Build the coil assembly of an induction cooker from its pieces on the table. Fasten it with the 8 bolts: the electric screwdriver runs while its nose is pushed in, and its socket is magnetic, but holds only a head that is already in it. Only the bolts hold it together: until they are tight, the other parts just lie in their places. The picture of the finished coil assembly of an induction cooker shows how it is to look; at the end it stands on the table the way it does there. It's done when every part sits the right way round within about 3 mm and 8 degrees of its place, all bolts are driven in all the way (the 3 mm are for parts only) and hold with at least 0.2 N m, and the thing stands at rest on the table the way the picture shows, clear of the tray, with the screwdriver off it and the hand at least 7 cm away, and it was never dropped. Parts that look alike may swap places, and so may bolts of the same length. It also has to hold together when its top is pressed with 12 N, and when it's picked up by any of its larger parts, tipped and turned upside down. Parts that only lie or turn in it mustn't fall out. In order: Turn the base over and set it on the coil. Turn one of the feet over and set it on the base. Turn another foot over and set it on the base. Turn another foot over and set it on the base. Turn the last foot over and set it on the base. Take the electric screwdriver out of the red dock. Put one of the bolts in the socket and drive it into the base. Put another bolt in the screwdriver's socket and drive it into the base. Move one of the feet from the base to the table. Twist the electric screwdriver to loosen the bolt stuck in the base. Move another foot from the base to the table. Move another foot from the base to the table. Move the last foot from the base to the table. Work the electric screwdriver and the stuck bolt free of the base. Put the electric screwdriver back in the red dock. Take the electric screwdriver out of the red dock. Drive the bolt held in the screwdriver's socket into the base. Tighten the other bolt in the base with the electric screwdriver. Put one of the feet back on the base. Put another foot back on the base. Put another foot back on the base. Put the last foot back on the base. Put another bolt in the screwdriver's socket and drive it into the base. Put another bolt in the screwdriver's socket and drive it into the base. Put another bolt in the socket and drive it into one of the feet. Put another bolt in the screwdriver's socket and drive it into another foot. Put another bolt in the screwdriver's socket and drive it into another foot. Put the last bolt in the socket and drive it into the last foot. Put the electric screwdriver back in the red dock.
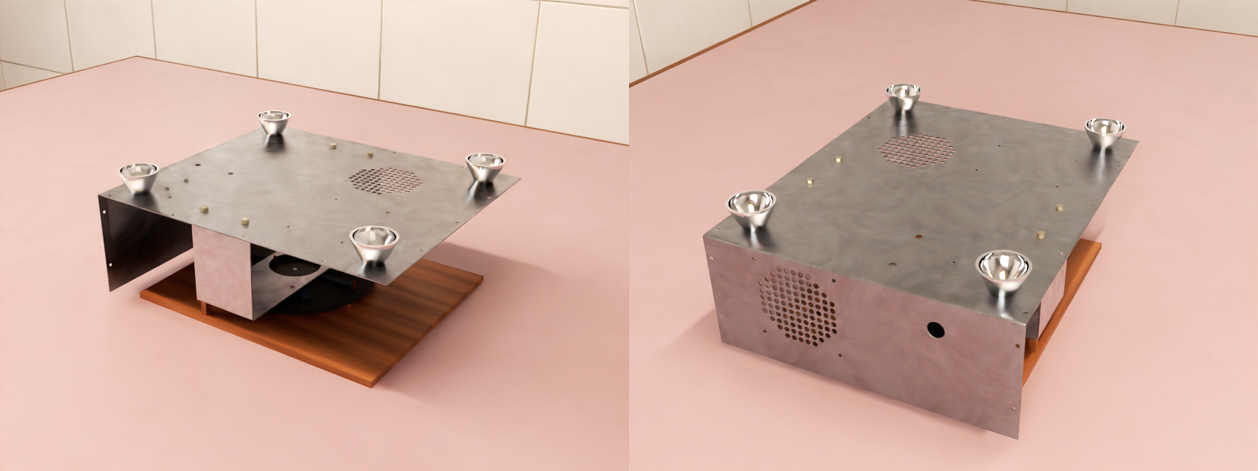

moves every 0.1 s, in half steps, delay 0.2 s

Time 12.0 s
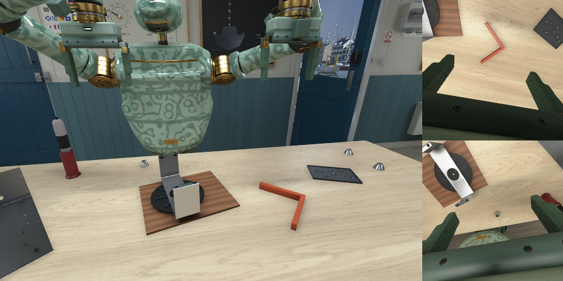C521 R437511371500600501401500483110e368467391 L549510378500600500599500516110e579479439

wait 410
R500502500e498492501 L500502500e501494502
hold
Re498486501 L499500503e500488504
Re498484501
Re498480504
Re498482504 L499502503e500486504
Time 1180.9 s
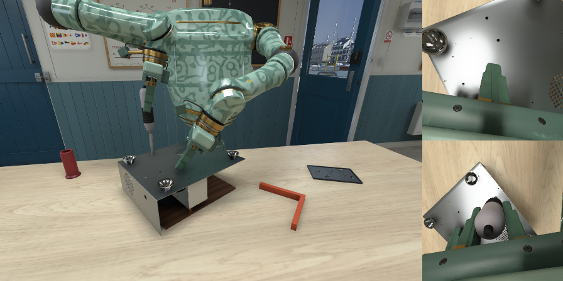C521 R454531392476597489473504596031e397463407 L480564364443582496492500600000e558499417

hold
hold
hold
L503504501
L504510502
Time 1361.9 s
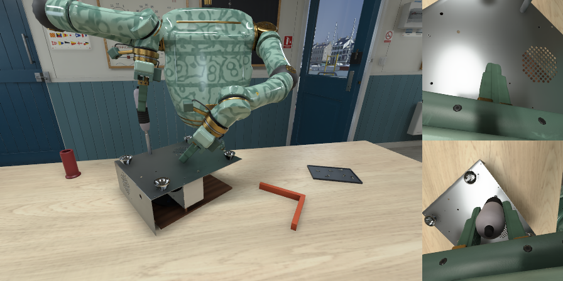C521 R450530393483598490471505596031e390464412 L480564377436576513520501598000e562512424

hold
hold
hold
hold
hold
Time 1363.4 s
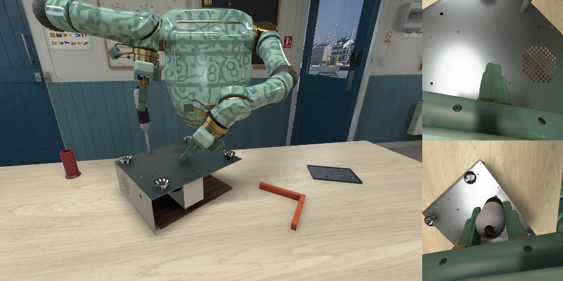C521 R450530392483598490471505596031e390464412 L480564377436576513520501598000e562512424

hold
hold
hold
R497502499503500501500
R497500499
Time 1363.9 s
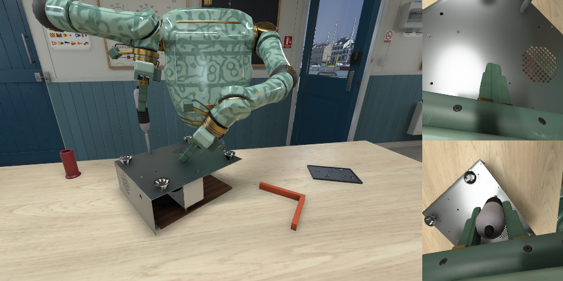C521 R450530392483598490471505596031e390464412 L480564377436576513520501598000e562512424

R497500499503500501500
R497500499503500501500
R499500498504500502500
R500498500504500502500
hold
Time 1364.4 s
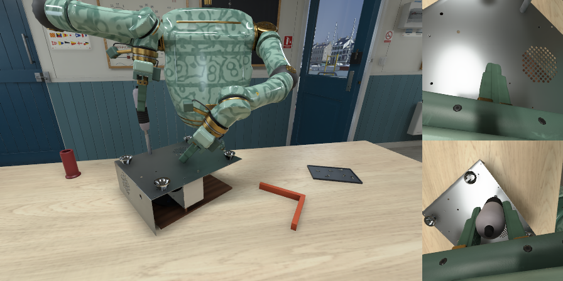C521 R450530392483598492471502596031e390464412 L480564377436576513520501598000e562512424

hold
hold
hold
hold
hold
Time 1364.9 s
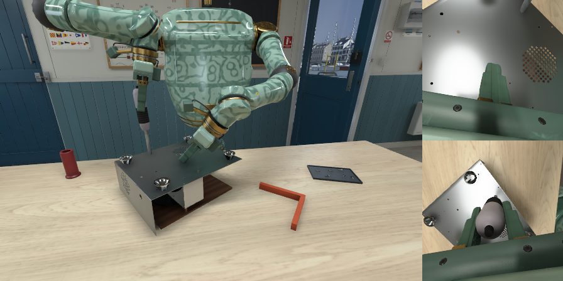C521 R450530392483598492471502596031e390464412 L480564377436576513520501598000e562512424

hold
hold
hold
hold
hold
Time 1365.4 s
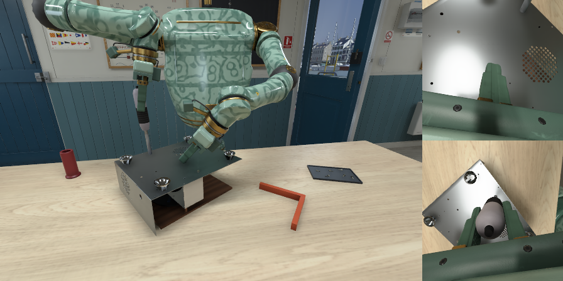C521 R450530392483598492471502596031e390464412 L480564377436576513520501598000e562512424

R501498502
R501498502500500500500
hold
R500498504
hold
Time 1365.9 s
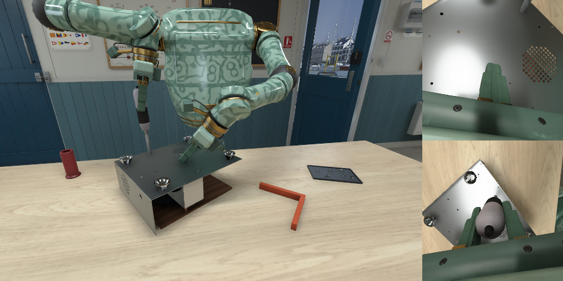C521 R450530392483598492471503596031e390464411 L480564377436576513520501598000e562512424

hold
R501500502
hold
hold
hold
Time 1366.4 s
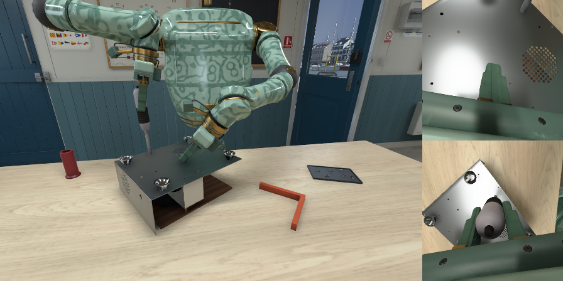C521 R450530392482598492471503596031e390464411 L480564377436576513520501598000e562512424

hold
hold
hold
hold
hold
